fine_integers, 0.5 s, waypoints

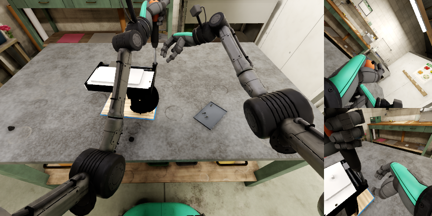R 678 -29 224, -25 62 -74, 92 39 2, 31, tips 15 24 124, 24 69 125, 6 70 126, -10 40 66, -21 39 59. L 679 -42 403, 45 -89 7, -89 -45 -10, 0, tips 36 -63 103, 20 -36 70, 6 -35 70, -9 -32 63, -22 -32 59. Base. Camera 136 -1 530, 64 -1 -77, -1 -100 0
67790,-2911,22408,-13617,-20821,-5443,3083,1502,2382,12449,2378,6941,12515,620,6989,12552,-955,4000,6562,-2081,3906,5937,67906,-4155,40296,14534,-9949,16577,0,3568,-6335,10282,1961,-3619,7011,558,-3471,6963,-926,-3163,6331,-2196,-3190,5917,0,0,0

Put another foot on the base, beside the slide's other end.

67891,-2893,22398,-13659,-20857,-5364,3059,1518,2407,12444,2376,6911,12512,618,6978,12550,-959,3990,6554,-2149,3914,5882,68072,-4017,43767,14464,-9919,16542,0,3428,-6503,10217,2085,-4620,5601,554,-4249,5648,-901,-4421,5424,-2224,-4186,4846,30,6,0
